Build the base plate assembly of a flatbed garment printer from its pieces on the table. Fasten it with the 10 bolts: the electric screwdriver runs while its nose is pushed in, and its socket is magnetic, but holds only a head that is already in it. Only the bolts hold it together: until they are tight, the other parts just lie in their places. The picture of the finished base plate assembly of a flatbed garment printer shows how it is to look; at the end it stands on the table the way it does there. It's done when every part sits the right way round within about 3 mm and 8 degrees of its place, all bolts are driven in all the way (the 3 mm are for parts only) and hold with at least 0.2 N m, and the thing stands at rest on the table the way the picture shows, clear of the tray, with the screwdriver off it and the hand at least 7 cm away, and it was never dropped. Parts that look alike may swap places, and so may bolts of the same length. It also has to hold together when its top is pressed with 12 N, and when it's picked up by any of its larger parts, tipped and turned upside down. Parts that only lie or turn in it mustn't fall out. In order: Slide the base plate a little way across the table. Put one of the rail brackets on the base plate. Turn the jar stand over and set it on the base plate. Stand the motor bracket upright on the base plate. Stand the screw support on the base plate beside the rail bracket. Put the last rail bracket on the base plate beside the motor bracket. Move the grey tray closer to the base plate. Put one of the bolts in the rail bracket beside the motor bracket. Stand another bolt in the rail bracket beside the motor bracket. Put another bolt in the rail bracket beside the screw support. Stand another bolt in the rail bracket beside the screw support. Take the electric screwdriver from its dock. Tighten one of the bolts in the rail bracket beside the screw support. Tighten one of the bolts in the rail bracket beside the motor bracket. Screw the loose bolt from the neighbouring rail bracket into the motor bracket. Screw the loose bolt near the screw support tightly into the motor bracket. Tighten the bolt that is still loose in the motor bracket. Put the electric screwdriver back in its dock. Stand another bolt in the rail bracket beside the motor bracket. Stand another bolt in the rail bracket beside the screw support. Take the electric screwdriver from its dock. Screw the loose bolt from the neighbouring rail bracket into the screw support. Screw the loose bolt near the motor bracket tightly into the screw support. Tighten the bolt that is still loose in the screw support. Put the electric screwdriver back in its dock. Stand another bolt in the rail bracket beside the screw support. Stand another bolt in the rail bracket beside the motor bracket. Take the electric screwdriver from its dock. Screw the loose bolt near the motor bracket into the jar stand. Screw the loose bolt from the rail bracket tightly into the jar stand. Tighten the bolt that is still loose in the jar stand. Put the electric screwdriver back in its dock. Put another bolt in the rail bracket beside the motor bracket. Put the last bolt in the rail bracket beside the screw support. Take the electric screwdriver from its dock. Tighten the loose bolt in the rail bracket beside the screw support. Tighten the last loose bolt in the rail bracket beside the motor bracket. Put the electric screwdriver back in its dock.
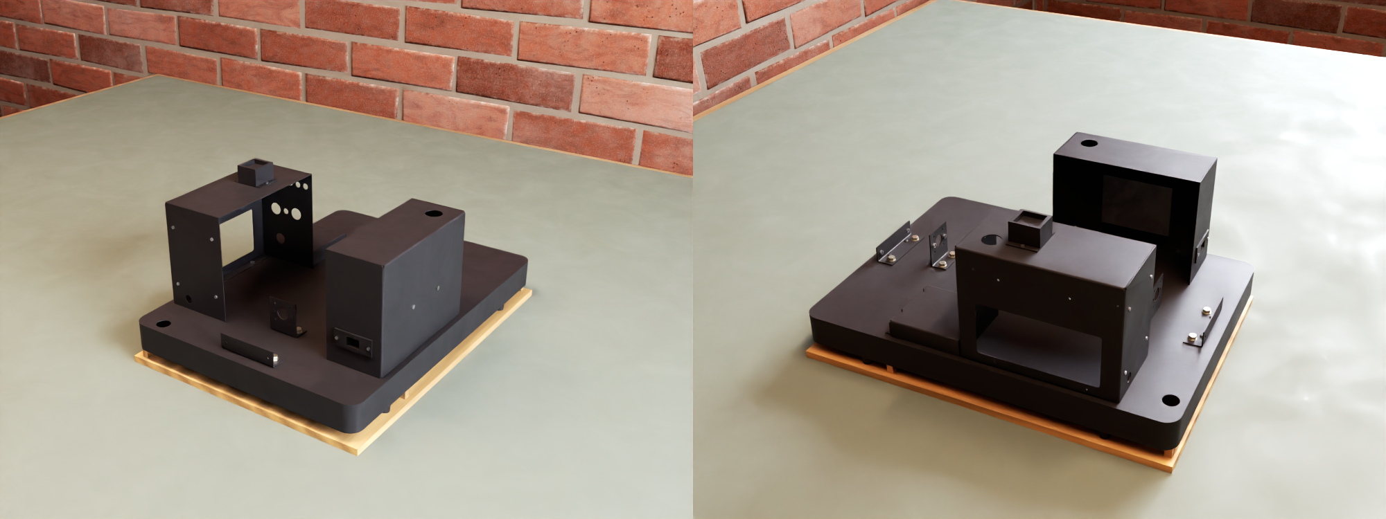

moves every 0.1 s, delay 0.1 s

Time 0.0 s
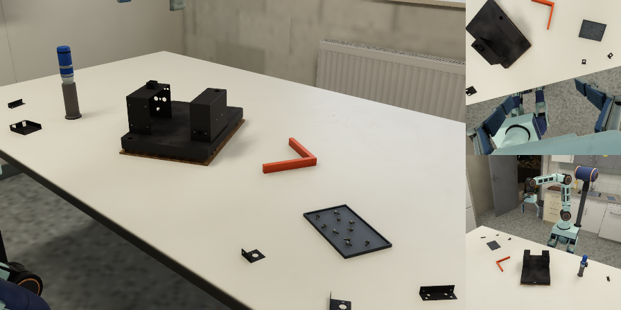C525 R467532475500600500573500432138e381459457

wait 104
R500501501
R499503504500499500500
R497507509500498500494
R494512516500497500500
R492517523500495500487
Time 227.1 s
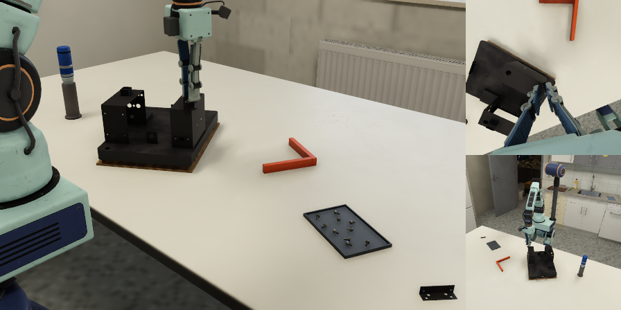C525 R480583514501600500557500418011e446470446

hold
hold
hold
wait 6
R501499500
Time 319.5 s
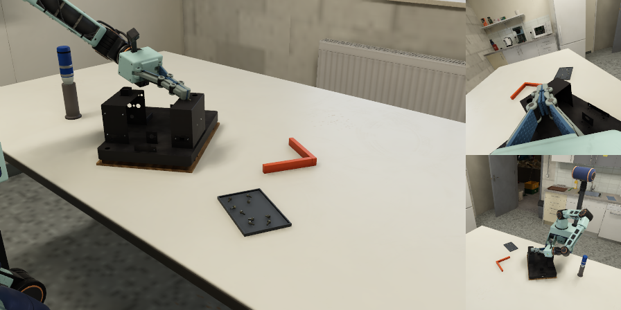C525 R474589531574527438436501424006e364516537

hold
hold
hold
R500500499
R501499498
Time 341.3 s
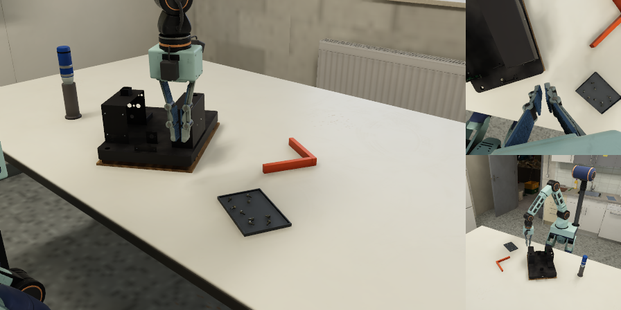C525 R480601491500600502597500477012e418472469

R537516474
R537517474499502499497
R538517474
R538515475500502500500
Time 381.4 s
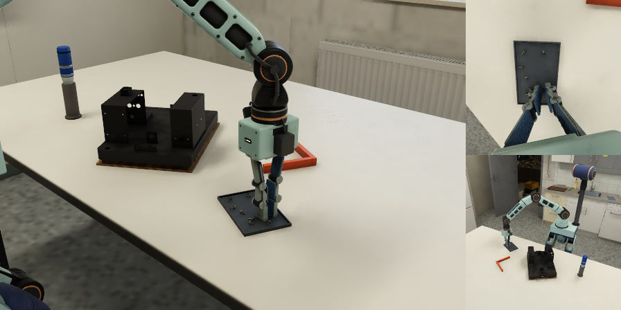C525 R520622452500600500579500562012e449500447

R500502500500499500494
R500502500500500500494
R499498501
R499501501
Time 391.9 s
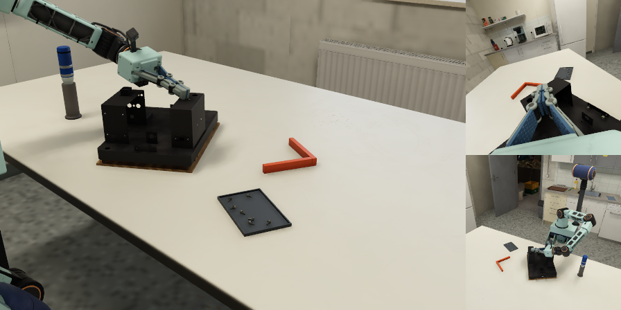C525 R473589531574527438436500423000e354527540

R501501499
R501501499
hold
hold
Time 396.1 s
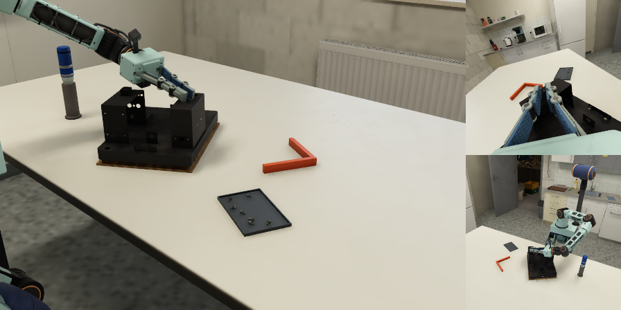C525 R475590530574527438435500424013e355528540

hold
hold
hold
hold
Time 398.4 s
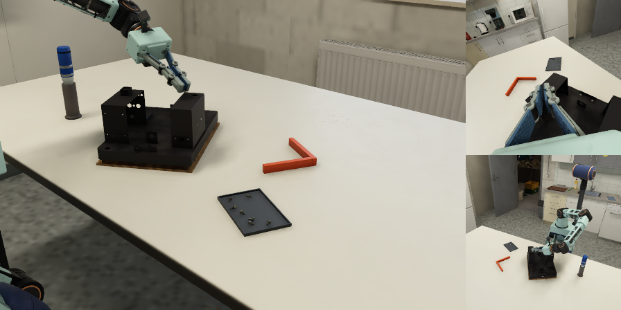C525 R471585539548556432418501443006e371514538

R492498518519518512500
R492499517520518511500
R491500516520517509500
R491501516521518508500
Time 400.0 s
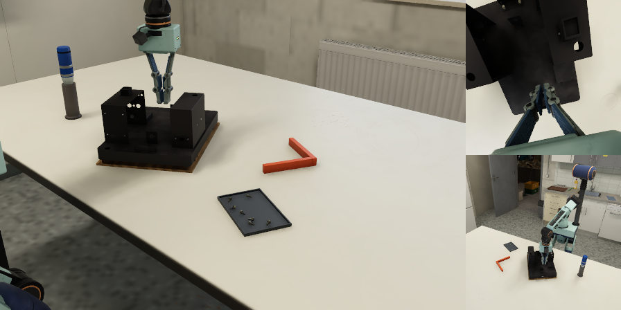C525 R458601560500600500402500518005e390490523

hold
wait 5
R500500501
R501501505
R501501510
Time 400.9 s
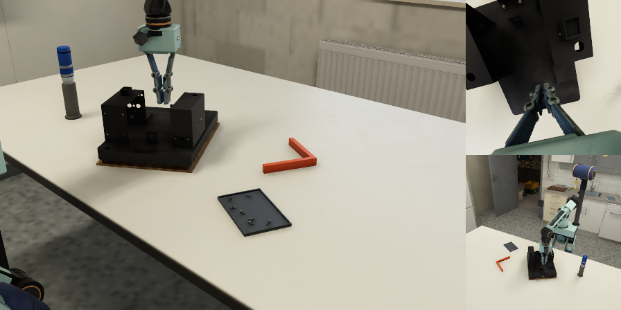C525 R458601560500600500402500518005e390491523

R503502518
R505503525
R505506526
R503510522
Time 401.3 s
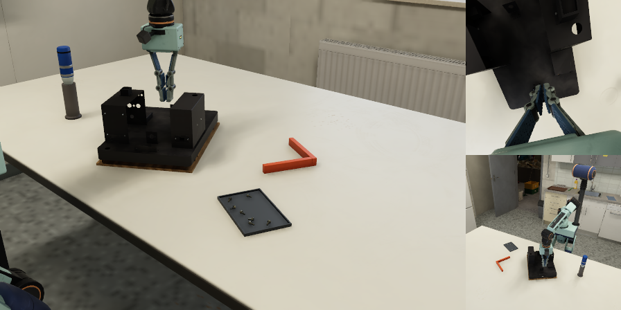C525 R460602569500600500402500518005e393497527

R502513516
R501513509
R501509503
R501505501
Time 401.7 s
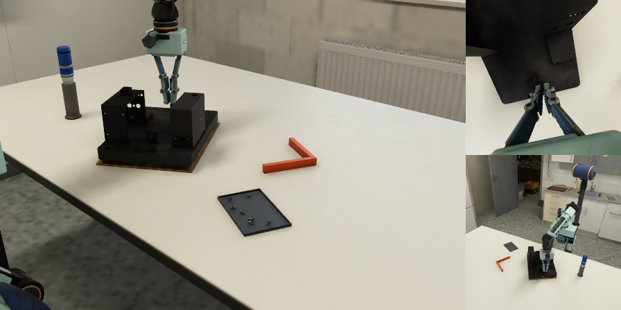C525 R460608575500600500402500518005e394502529

hold
hold
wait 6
R500500499
hold
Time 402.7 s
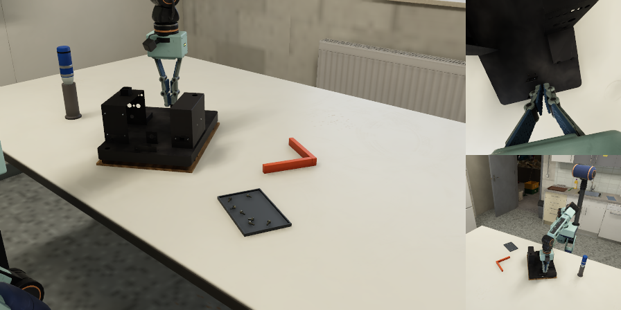C525 R461608575500600500402500518005e395502529

R500500500
hold
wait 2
R500503500
R500507500e499508501
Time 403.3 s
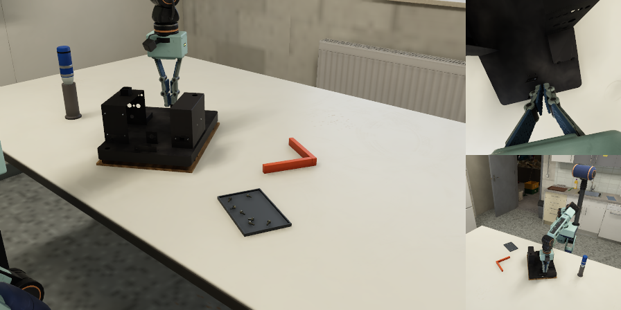C525 R461609575500600500402500518005e395503529

R500509500
R500506500
R500501500
hold
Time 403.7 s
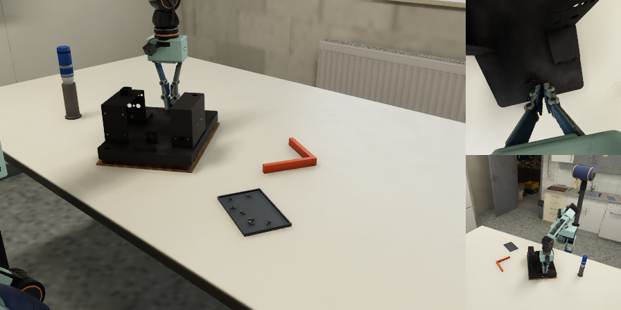C525 R461611575500600500402500518005e394505530

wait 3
R500501500
R500503500
R500505500
hold
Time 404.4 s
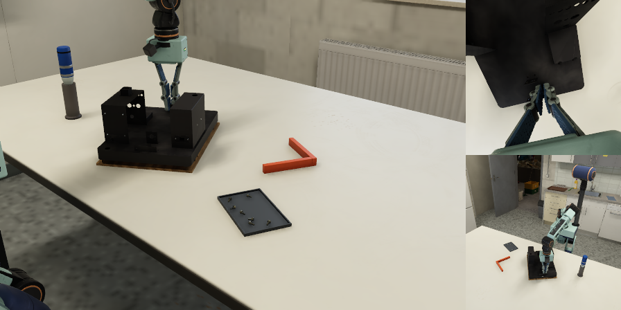C525 R461612575500600500402500518005e395505530

hold
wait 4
R499502500500500500507
hold
hold
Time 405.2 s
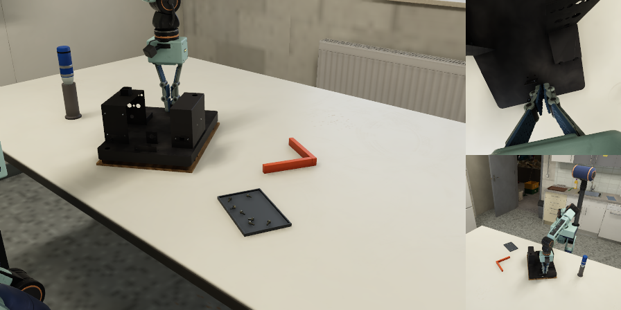C525 R461612575501600501402501518006e394505530

hold
R499502500500500501509
hold
hold
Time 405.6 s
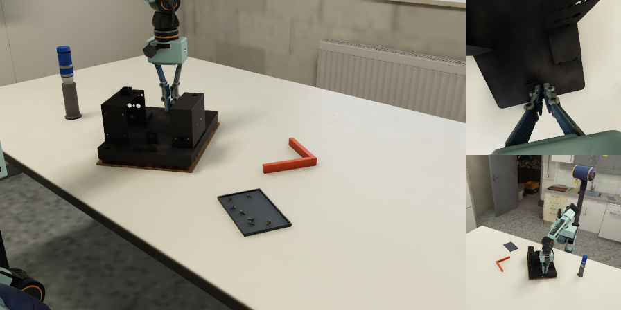C525 R461612575500600501402500518006e395505530

hold
R499502500499500500515
hold
R500502500500500500494
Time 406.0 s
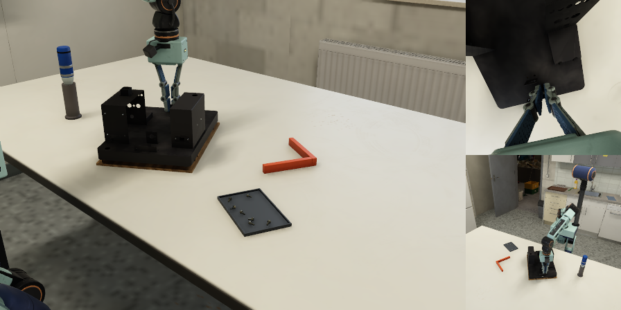C525 R460612575500600500402500518021e394505530

R501501500
hold
hold
hold
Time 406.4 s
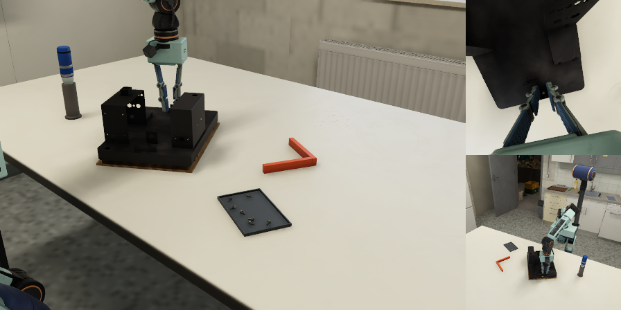C525 R461612575500600500402500518021e395505530

hold
hold
hold
hold
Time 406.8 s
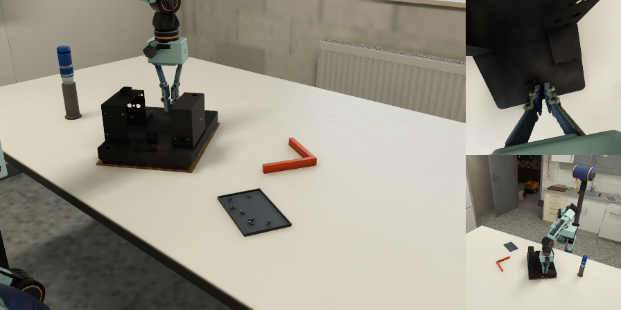C525 R461613575500600500402500518007e395505530

hold
hold
R500500500500500500506
hold
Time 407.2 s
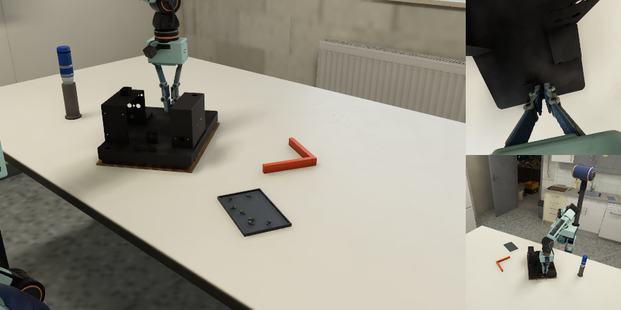C525 R461612575500600500402500518014e395505530

hold
R500501500500500500497
hold
hold
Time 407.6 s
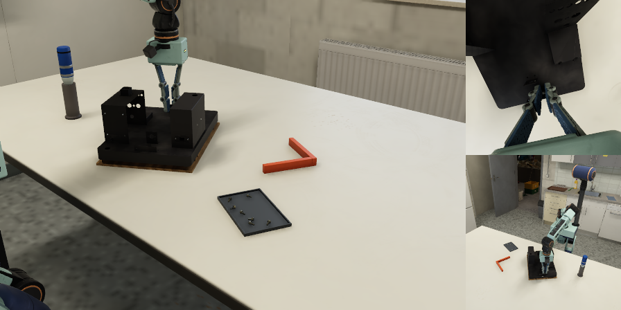C525 R461612575500600500402500518010e395505530

hold
hold
hold
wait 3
R500499500
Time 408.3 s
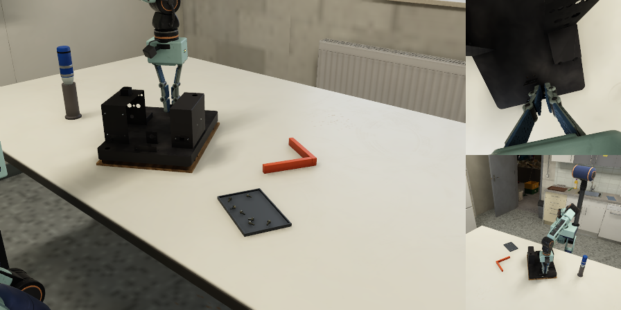C525 R461612575500600500402500518010e395505530

R500495500
R500493500e501494500
hold
hold
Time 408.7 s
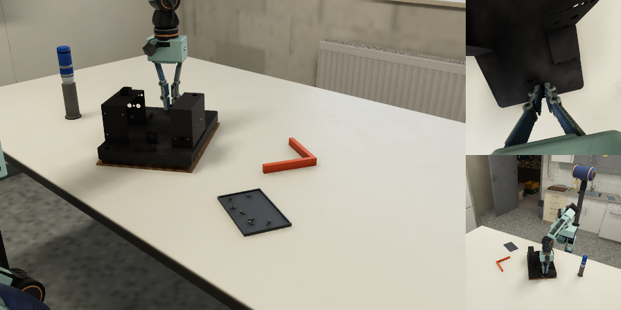C525 R461610575500600500402500518010e395503530

hold
hold
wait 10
R500498500
R500494500
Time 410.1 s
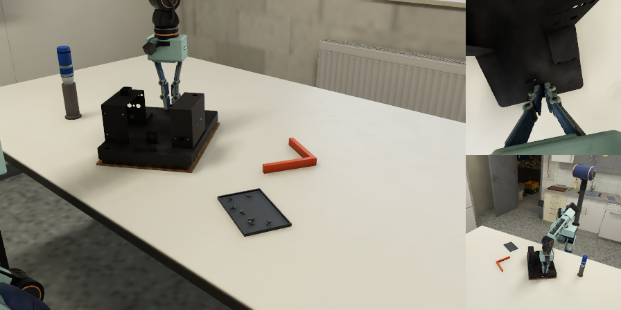C525 R461611575500600500402500518010e395504530

R501487498
R502480496
R505474490
R508470482
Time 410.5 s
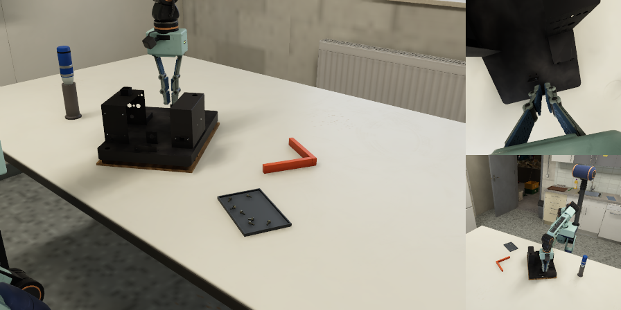C525 R461604574501600501402500518010e394499527

R512469474500501500500
R515470468
R517475462499501501500
R518482460499502501500
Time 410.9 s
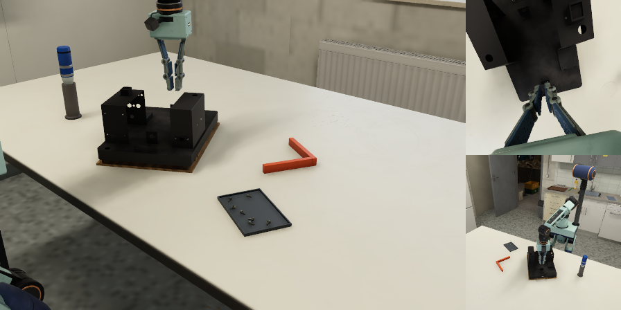C525 R467591561501600501402501519010e395489520

R519488458
R520492455500501500500
R520497453500502500500
R520501453499502500500
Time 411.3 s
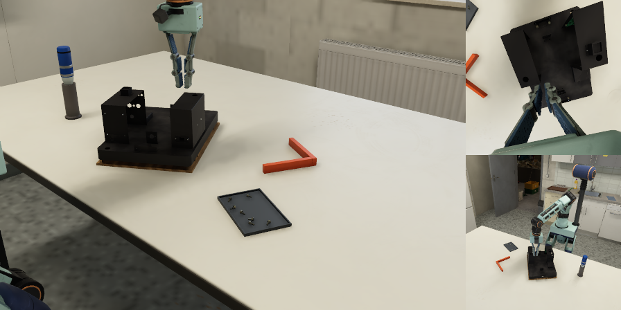C525 R476586539500600501402500522010e399483512

R520501453e513495490
R520500453499501500500
R520500454500502500500
R520502455500502500500
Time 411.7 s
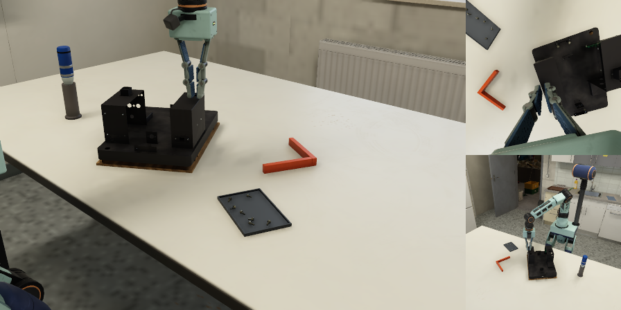C525 R484586521500600500403500524010e406481507

R520505455
R520511455499502500500
R520515456499502500504
R520518457
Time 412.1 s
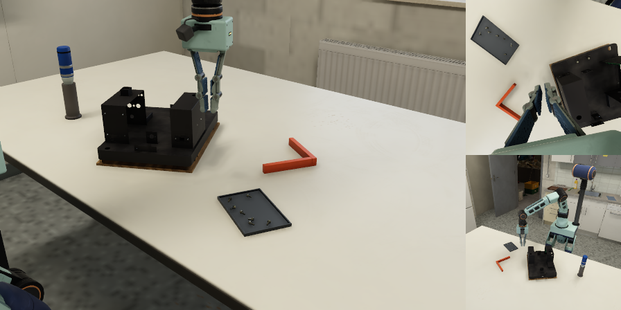C525 R493589501500600500404500526010e416483501

R520519458500501499500
R520519456500502499500
R519519455500502500497
R520519455
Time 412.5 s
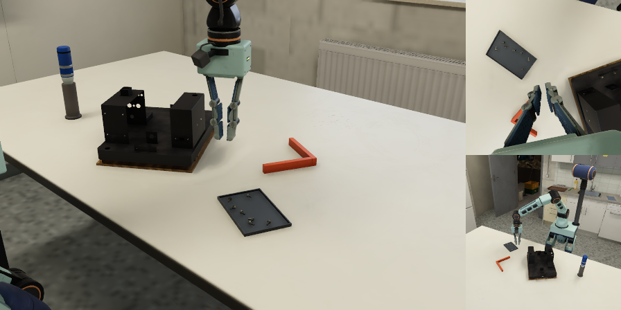C525 R503599480499600500404499529013e427488495

R520519456500502499500
R519519457
R519520457e526520482
R519520457500502499500
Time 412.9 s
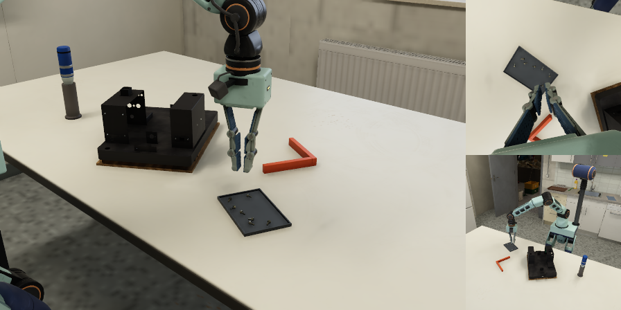C525 R511606463500600500405500530011e440496487

R518519460
R515516465499501499504
R512512475
R508507483500501499500
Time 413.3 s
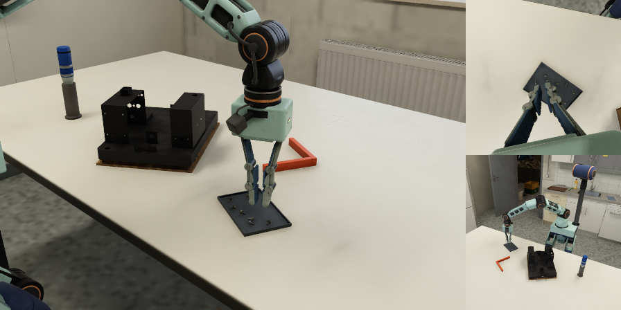C525 R518614446500600500405500532015e448504478

R504503490500501500497
R501501496
hold
hold
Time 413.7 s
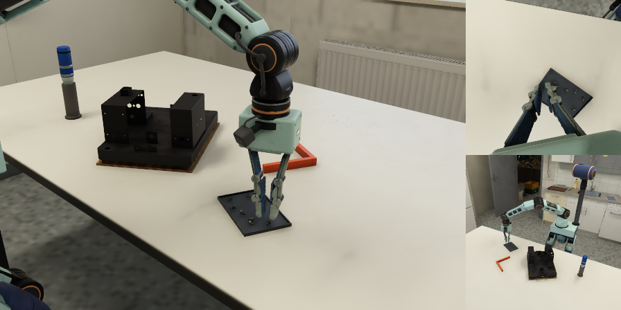C525 R520616443500600500406500533012e449505476

hold
hold
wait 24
R500500500500499500500
R500498502500496500500
